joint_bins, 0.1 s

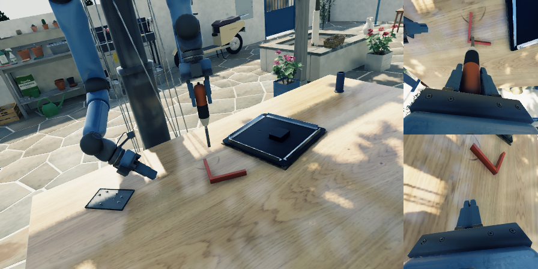R joints 17 -5 84 46 -76 31, 443 -166 817, 30 63 -71, 76 30 58, 2. L joints -22 14 113 0 -110 0, 512 40 1046, 28 -11 -95, 38 93 1, 39. Torso joints 776. Base. Camera 1183 -272 1342, -80 35 -49, 47 87 -16

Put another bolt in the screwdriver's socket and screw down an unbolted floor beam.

130 130 132 106 121 117 12 128 128 128 128 128 128 80 128 128 128 128
